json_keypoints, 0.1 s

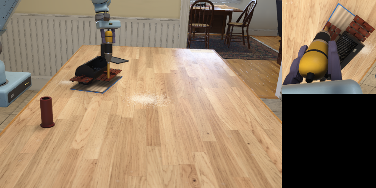R 622 -30 217, 14 -29 -95, -85 -53 3, 36. Base. Camera 832 -1459 488, -3 94 -34, 100 4 3
{"arm": {"points": [605.0, 4.1, 330.9, 645.8, -15.7, 216.3, 598.5, -45.1, 218.1]}, "base": [0.0, 0.0, 0.000]}

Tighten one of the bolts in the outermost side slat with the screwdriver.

{"arm": {"points": [606.4, -2.9, 325.9, 631.4, -29.1, 211.1, 614.3, -39.6, 211.5]}}
